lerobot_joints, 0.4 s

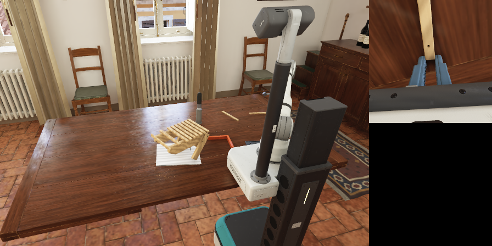R joints 33 58 71 0 50 -112, 620 -368 13, 0 0 -100, 98 -21 0, 15. Torso joints 455. Base. Camera -794 689 874, 84 -22 -50, -25 -97 0
{"j1.pos": 33.4, "j2.pos": 58.3, "j3.pos": 71.3, "j4.pos": 0.3, "j5.pos": 50.4, "j6.pos": -111.6, "grip.pos": 14, "t1.pos": 455.0, "forward.pos": 0.0, "left.pos": 0.0, "turn_left.pos": 0.0}

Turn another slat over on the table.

{"j1.pos": 33.4, "j2.pos": 58.3, "j3.pos": 71.2, "j4.pos": 0.3, "j5.pos": 50.5, "j6.pos": -111.6, "grip.pos": 26, "t1.pos": 455.0, "forward.pos": 0.0, "left.pos": 0.0, "turn_left.pos": 0.0}
